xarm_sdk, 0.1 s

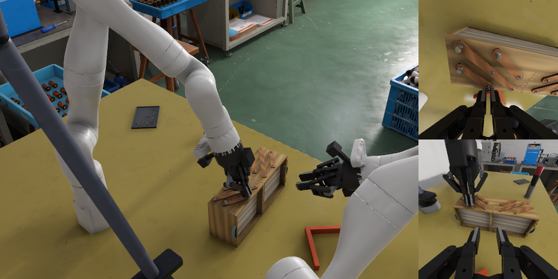R 417 -137 181, -31 84 -44, 94 35 0, 30. L 309 -19 160, 16 -30 -94, 94 35 4, 6. Camera -348 -544 945, 57 56 -60, 68 -73 -4
right.set_servo_cartesian([417.5, -137.4, 180.9, 179.7, -63.7, 110.5])
right.set_gripper_position(298)
left.set_servo_cartesian([309.1, -19.2, 160.2, 177.3, 19.5, 109.3])
left.set_gripper_position(61)

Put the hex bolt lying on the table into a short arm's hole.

right.set_servo_cartesian([417.5, -137.5, 180.9, 179.7, -63.7, 110.6])
left.set_servo_cartesian([309.4, -19.1, 160.4, 177.3, 19.5, 109.3])
left.set_gripper_position(57)
